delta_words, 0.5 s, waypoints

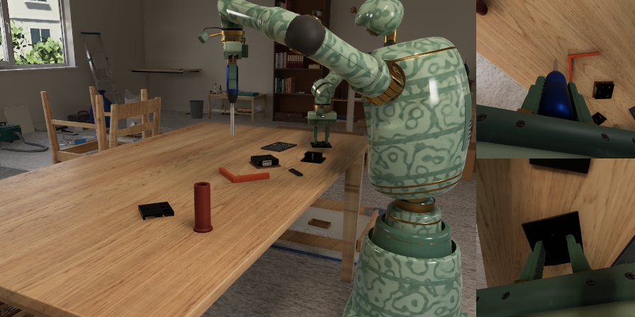R 342 378 1765, 0 100 0, -100 0 6, 34. L -18 107 1287, -1 100 -1, -6 1 100, 34. Base. Camera 427, 0 25 97, 100 0 0

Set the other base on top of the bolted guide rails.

R left 43 up 26 near 34 cw 28 close 33 L up 1 tipaway 0 close 34 B500500500
